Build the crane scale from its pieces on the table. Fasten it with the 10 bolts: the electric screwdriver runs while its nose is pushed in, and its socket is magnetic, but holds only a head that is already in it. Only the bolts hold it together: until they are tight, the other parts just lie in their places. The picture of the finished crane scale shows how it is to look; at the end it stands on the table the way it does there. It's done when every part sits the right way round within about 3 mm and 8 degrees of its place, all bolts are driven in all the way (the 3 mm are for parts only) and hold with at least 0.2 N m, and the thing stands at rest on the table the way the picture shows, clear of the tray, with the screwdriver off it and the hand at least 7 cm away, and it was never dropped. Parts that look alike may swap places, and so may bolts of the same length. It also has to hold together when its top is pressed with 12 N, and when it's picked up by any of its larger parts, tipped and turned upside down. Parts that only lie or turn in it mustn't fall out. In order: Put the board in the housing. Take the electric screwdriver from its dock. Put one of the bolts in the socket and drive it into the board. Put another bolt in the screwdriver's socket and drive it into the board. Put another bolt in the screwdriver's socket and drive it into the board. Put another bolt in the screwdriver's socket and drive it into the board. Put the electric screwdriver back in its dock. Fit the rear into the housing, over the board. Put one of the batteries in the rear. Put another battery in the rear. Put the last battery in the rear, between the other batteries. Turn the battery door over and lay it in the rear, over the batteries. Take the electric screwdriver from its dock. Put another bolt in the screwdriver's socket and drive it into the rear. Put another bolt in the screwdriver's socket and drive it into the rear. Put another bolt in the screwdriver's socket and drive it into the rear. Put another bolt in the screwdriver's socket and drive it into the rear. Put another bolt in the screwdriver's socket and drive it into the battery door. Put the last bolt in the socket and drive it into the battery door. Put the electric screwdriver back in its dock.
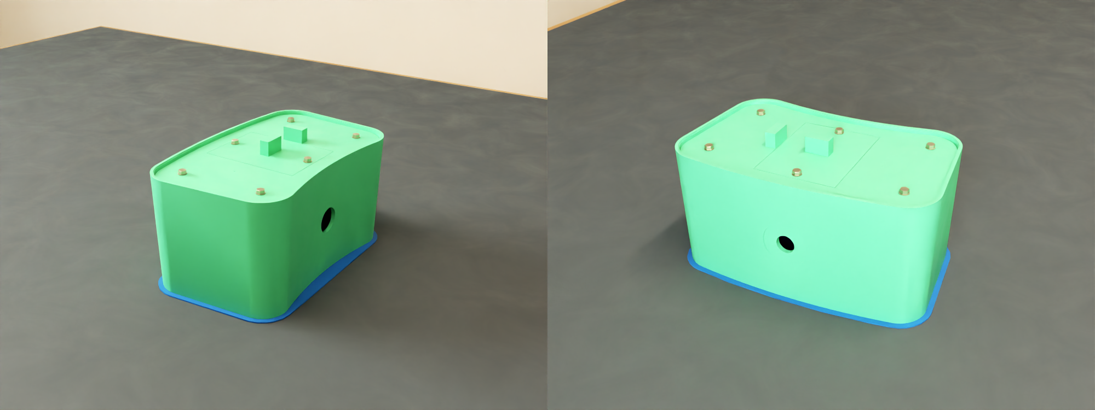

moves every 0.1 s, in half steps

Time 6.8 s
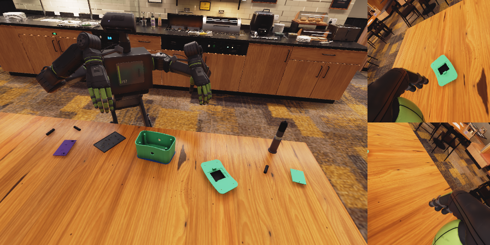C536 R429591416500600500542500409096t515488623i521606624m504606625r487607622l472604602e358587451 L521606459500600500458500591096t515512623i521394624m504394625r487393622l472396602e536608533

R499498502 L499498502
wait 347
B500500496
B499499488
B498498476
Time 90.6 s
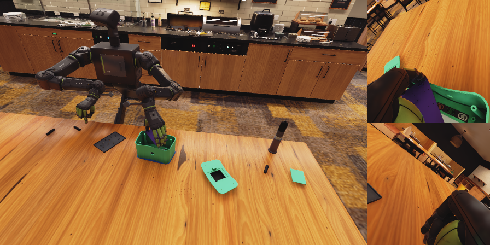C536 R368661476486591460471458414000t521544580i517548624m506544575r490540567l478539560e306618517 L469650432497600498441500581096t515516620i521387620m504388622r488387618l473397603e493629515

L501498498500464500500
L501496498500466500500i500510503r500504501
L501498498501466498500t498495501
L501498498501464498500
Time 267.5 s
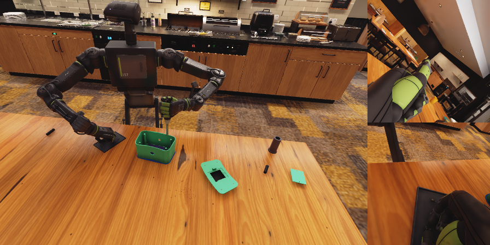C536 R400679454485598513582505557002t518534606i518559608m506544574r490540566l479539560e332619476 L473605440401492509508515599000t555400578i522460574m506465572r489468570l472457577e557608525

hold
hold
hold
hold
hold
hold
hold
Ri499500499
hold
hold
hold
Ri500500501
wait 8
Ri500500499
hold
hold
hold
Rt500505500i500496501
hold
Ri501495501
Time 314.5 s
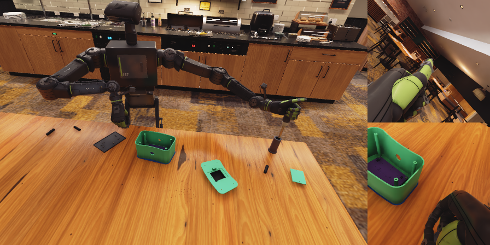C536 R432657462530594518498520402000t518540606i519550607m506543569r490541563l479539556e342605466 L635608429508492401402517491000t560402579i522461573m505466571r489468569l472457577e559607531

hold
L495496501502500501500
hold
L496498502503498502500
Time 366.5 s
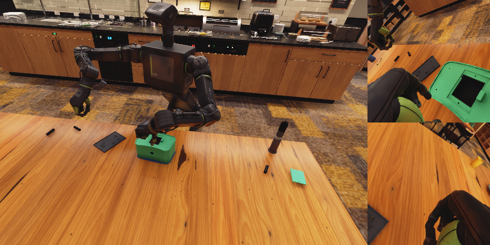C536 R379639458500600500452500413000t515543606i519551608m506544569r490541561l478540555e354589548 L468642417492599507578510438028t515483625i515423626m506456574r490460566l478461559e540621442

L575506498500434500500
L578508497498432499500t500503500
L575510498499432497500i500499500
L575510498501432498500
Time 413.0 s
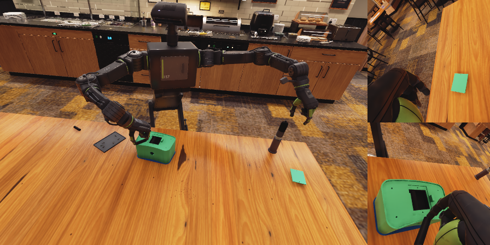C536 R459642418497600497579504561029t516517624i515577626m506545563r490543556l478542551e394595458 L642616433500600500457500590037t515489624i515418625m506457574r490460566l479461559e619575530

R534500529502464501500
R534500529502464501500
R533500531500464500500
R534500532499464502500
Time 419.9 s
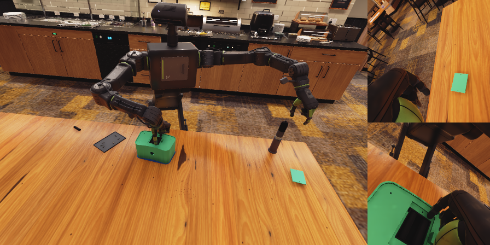C536 R476653433499600494526506596036t515511625i515580625m506545563r490543556l478542551e412601451 L642616433500600500457500590037t515489624i515418625m506457574r490460566l479461559e619575530

hold
Ri500505501
Ri500506501
R498490503
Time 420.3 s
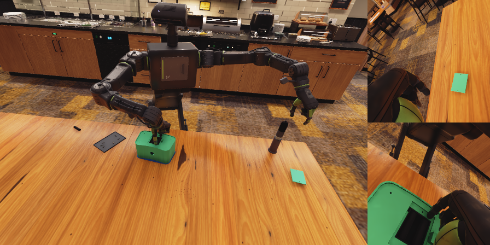C536 R476652433499600494526506596037t515511625i515580626m506545563r490543556l478542551e412601451 L642616433500600500457500590037t515489624i515418625m506457574r490460566l479461559e619575530

R498478503
R499470502i500504499
R497470501i500498499m500499504r500498504l500499501
R496482502m500499506r500499503l501498505
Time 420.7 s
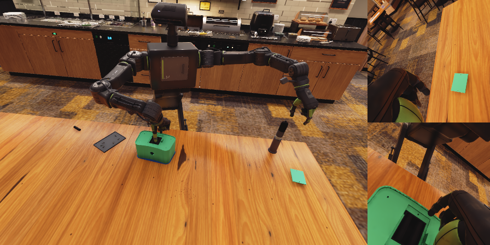C536 R476647433499600494526506596039t515511625i515586625m506544563r490543557l478541551e412599450 L642616433500600500457500590037t515489624i515418625m506457574r490460566l479461559e619575530

Ri500497500m500500506r500498507l500499504
R497498501t500501500m500500506l500499503
Rm500500506r500500504l500500502
Rr500500502
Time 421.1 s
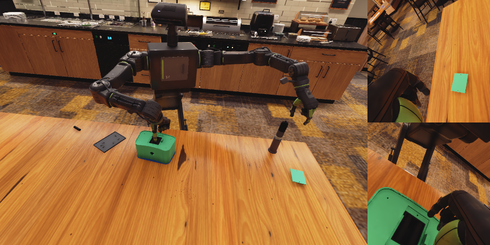C536 R476647433499600494526506596037t515511625i515583625m506544572r490541563l478540556e411599450 L642616433500600500457500590037t515489624i515418625m506457574r490460566l479461559e619575530

Rr500500502l500500502
hold
Rr500500502l500500502
hold
hold
Rl501499501
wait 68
R499496502
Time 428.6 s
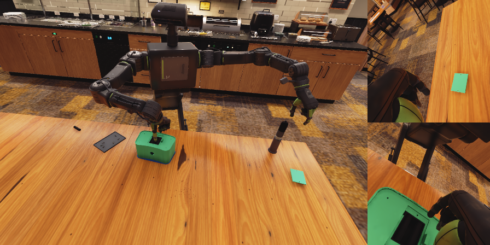C536 R476647433499600494526506596036t515511625i515583625m506544574r490541566l479539560e411599450 L642616433500600500457500590037t515489624i515418625m506457574r490460566l479461559e619575530

R499482502
R497472501
R497478501
hold
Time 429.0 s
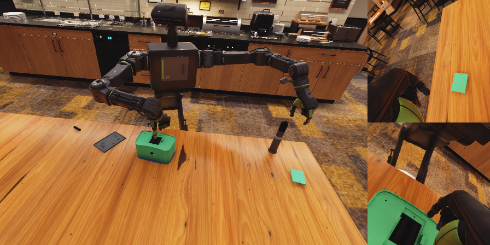C536 R476643433499600494526506596036t515511625i515583625m506544574r490541566l479539560e412597450 L642616433500600500457500590037t515489624i515418625m506457574r490460566l479461559e619575530

hold
hold
hold
B500500494
B500500483
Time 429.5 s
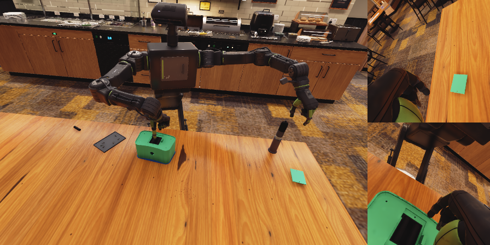C536 R475643434499600494527506596036t515511625i515583625m506544574r490541566l479539560e411597451 L641616431500600500458500591037t515489624i515418625m506457574r490460566l479461559e619575530

B500499470
B500499459
B500499449
B500499440
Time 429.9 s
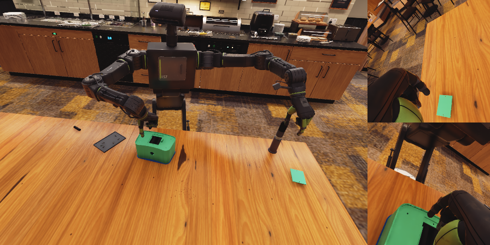C536 R459643436498600495540506591036t515511625i515583625m506544574r490541566l479539560e400597460 L623616411500600500471500596037t515489624i515418625m506457574r490460566l479461559e615575514

B500498433
B500498429
B500498426
B500498425
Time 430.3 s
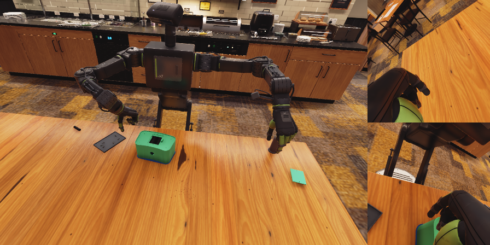C536 R434643445497600495559506580036t515511625i515583625m506544574r490541566l479539560e382597481 L589616385500600500493500600037t515489624i515418625m506457574r490460566l479461559e605575487

B500498426
B500498429
B500499434
B500499442
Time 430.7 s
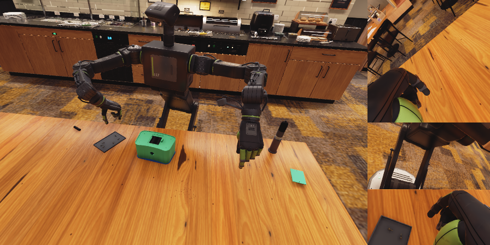C536 R413643458496600496575506566036t515511625i515583625m506544574r490541566l479539560e370597505 L551616367501600500514500599037t515489624i515418625m506457574r490460566l479461559e588575463

B500499451
B500499461
B500499472
B500499484
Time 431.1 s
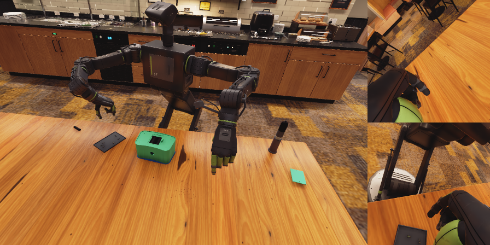C536 R404643467495600496582506557036t515511625i515583625m506544574r490541566l479539560e365597520 L531616361501600500525500597037t515489624i515418625m506457574r490460566l479461559e576575451

hold
hold
hold
hold
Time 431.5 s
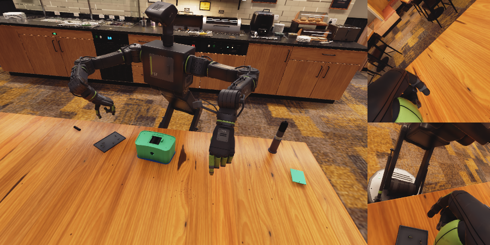C536 R403643467495600496582506557036t515511625i515583625m506544574r490541566l479539560e365597522 L530616361500600500525500597037t515489624i515418625m506457574r490460566l479461559e575575450

hold
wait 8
R495500504500502500500t500497500i500503500
R475506506500514500500
R452512511501528498500
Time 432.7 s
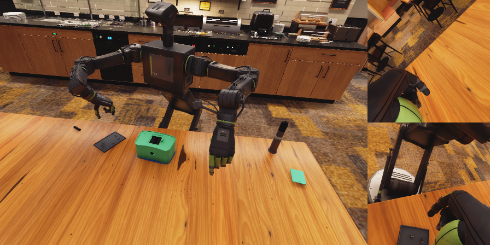C536 R402643467495600497583506556038t515510625i515584625m506544574r490541566l479539560e364598523 L530616361500600500525500597037t515489624i515418625m506457574r490460566l479461559e575575450

R429516518499540497500
R415520522499550497500
R410524523500554496500
R410526523500552496500e477504566
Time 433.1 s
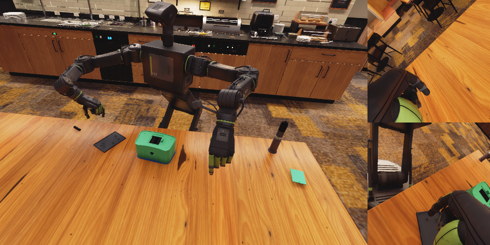C536 R384648471497600499598503520041t515509625i515585625m506544574r490541566l479539560e358600537 L530616361500600500525500597037t515489624i515418625m506457574r490460566l479461559e575575450

R412528522499552497500
R412528522499552497500
R411526524499554497500
R411524524498554499500
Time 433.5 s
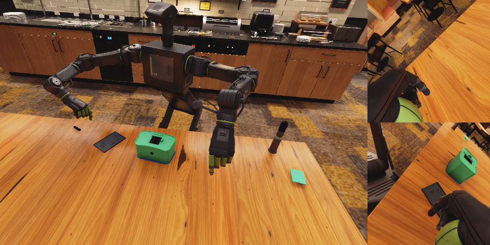C536 R367654476499600500599501485041t515509625i515585625m506544574r490541566l479539560e354601550 L530616361500600500525500597037t515489624i515418625m506457574r490460566l479461559e575576450

R411528524498552499500e494500541
R420534522499548497500
R448542513498538499500
R477546507500524500500
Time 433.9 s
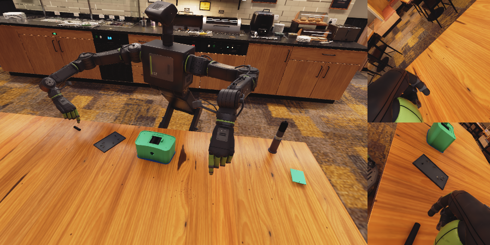C536 R348663480501600499585499447041t515509625i515585625m506544574r490541566l479539560e354603558 L530616361500600500525500597037t515489624i515418625m506457574r490460566l479461559e575575450

R494526503
hold
R503498499499500502500
hold
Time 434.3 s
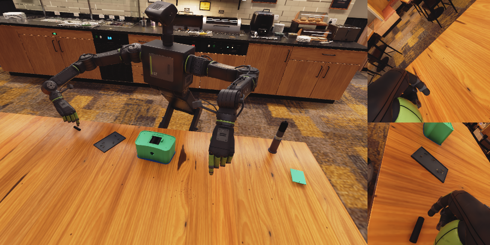C536 R347666480501600499582499443041t515509625i515585625m506544574r490541566l479539560e354604558 L530616361500600500525500597037t515489624i515418625m506457574r490460566l479461559e575575450

R501498503
hold
hold
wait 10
R505508499500498500500
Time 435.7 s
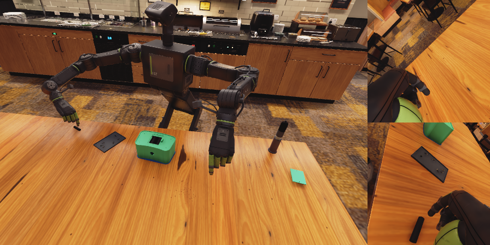C536 R347667480501600499582499443041t515509625i515585625m506544574r490541566l479539560e354604558 L530616361500600500525500597037t515489624i515418625m506457574r490460566l479461559e575575450

R513522494498496499500
R514532492
R510532494500498500500
R505522499
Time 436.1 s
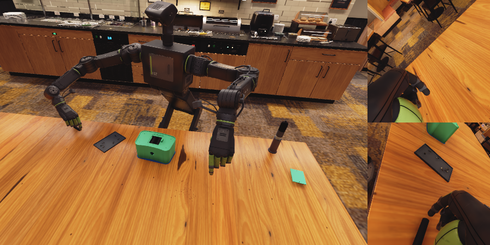C536 R349673479501600499583498445041t515509625i515585625m506544574r490541566l479539560e355607556 L530616361500600500525500597037t515489624i515418625m506457574r490460566l479461559e575575450

R503510502
hold
hold
hold
Rt500505500i500495500
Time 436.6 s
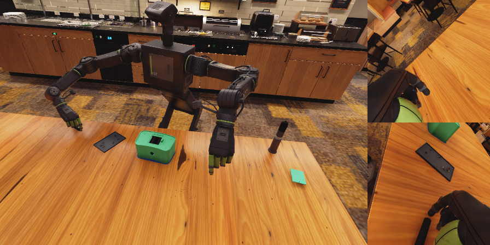C536 R350674479501600499584499445041t515509625i515585625m506544574r490541566l479539560e355608556 L530616361500600500525500597037t515489624i515418625m506457574r490460566l479461559e575575450

hold
Ri500495500
Rt500503500i500495500
Rt500503500i500495500
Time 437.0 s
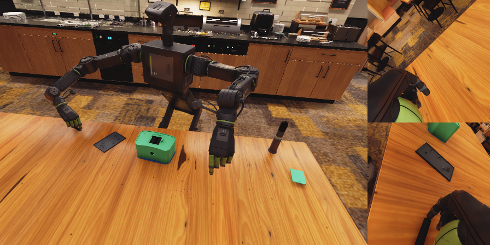C536 R350674479501600499584499445033t515513625i515579625m506544574r490541566l479539560e355608556 L530616361500600500525500597037t515489624i515418625m506457574r490460566l479461559e575575450

Rt500503500i500495500
Rt500500499i500499500
Rt500505499i500495499m500500499r500500499l500500499
Rt501509499i501491499m500500497r500500497l500500497
Rt501510500i501491499l501500497
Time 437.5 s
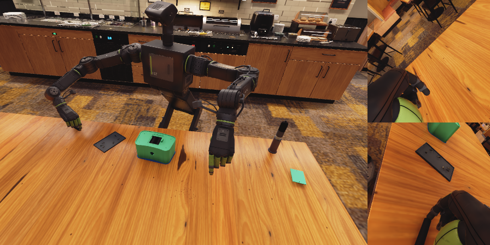C536 R350674479501600499584499445031t515514624i515577625m506544573r490541566l479539559e355608556 L530616361500600500525500597037t515489624i515418625m506457574r490460566l479461559e575575450

Rt501511499i501490499m500500497r500500497
Rt500511499m500500497r500500497l501501497
Ri500489499m500500497
Rm500500497r500500497
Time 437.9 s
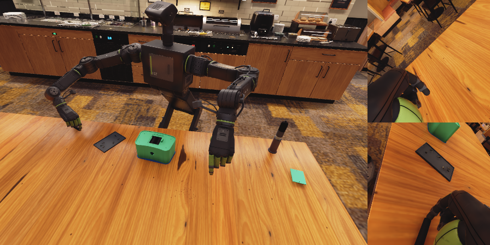C536 R350674479501600499583499445030t515515624i515576625m506544569r490541562l480539555e355608556 L530616361500600500525500597037t515489624i515418625m506457574r490460566l479461559e575575450

Rm500500497r500500497l500500498
Rm500500497l500500498
Ri502489498m500500497r500501497
Rm500500497l500501499
